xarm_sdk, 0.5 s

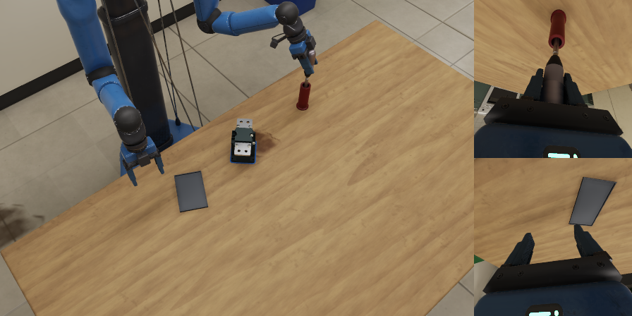R 443 -290 156, 21 -3 -98, 17 98 0, 80. L 462 397 212, 40 24 -88, -50 87 1, 39. Base. Camera 1242 -577 1359, -45 37 -81, 64 77 -1
right.set_servo_cartesian([442.8, -289.7, 156.4, 179.8, 12.0, 169.9])
right.set_gripper_position(721)
left.set_servo_cartesian([462.3, 396.5, 212.5, 179.1, 28.1, -150.8])
left.set_gripper_position(351)
base.move(0.0, 0.0, 0.0)

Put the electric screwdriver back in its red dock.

right.set_servo_cartesian([442.7, -290.0, 156.3, 179.8, 12.0, 169.9])
left.set_servo_cartesian([461.0, 395.9, 171.7, 179.1, 28.1, -150.8])
left.set_gripper_position(9)
